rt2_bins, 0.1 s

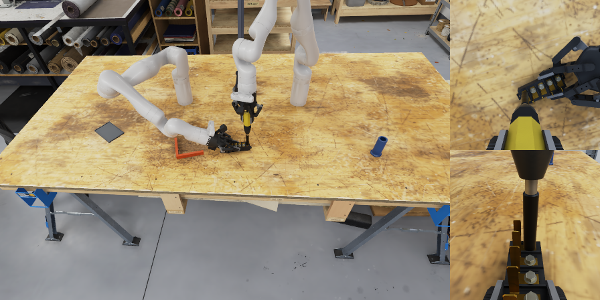R 447 -11 26, -15 86 -48, 99 17 0, 36. L 441 49 196, 0 1 -100, -29 -96 -1, 31. Camera 1360 70 965, -68 -10 -73, -8 99 -5

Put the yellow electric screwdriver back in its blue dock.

0 128 128 128 128 128 128 176 128 128 130 128 128 128 193
